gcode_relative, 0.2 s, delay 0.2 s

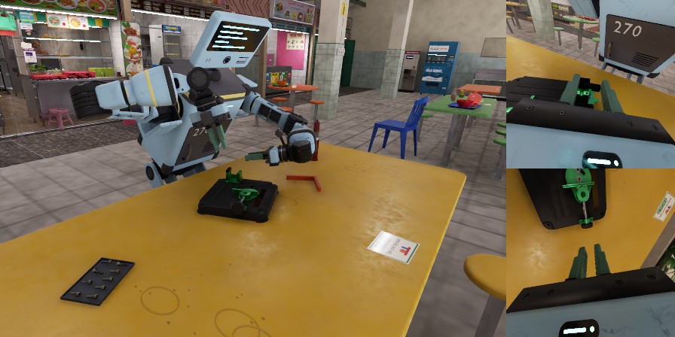R 463 -297 253, 32 12 -94, 81 48 34, 15. L 389 -54 143, -89 -40 -20, -39 91 -9, 39. Base. Camera 1120 -975 529, -57 74 -35, 78 62 3

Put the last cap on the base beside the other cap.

T2 G91 G1 X-4.1 Y-6.7 Z-12.9 A0.8 B0.9 C0.3 S28.7
